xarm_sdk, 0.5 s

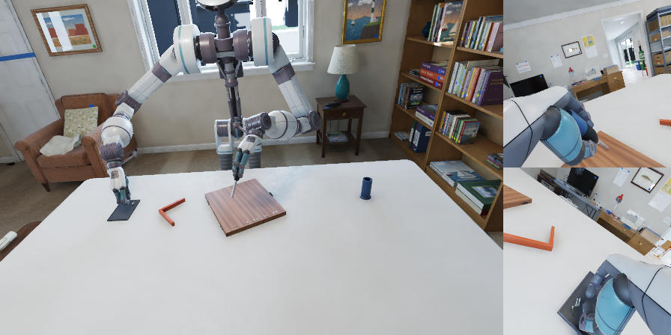R 504 -491 27, 3 6 -100, 97 23 4, 0, tips 24 43 134, 27 73 136, 9 55 93. L 544 60 178, 36 -32 -88, -92 3 -39, 21, tips 21 -37 153, 33 -80 155, 9 -76 154. Base. Camera 1546 199 760, -87 -7 -49, -4 100 -9
right.set_servo_cartesian([503.5, -491.2, 26.9, 177.6, -3.0, 103.5])
right.set_gripper_position(2)
right.move_thumb(23.8, 43.2, 133.6)
right.move_index(26.7, 73.3, 135.8)
right.move_middle(8.8, 54.6, 93.2)
left.set_servo_cartesian([543.9, 59.9, 178.0, -156.1, -16.6, -99.1])
left.set_gripper_position(151)
left.move_thumb(21.1, -36.8, 153.2)
left.move_index(33.1, -80.2, 154.7)
left.move_middle(9.2, -76.5, 153.9)
base.move(0.0, 0.0, 0.0)

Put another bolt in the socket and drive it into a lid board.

right.set_servo_cartesian([508.6, -489.3, 26.3, 176.0, -4.0, 123.5])
right.set_gripper_position(0)
right.move_thumb(24.4, 43.9, 132.8)
right.move_index(26.3, 73.5, 135.9)
right.move_middle(8.8, 54.6, 92.5)
left.set_servo_cartesian([543.7, 60.0, 178.7, -156.1, -16.7, -99.1])
left.set_gripper_position(44)
left.move_thumb(25.9, -68.9, 141.1)
left.move_index(30.0, -58.2, 146.7)
left.move_middle(8.8, -65.4, 149.7)
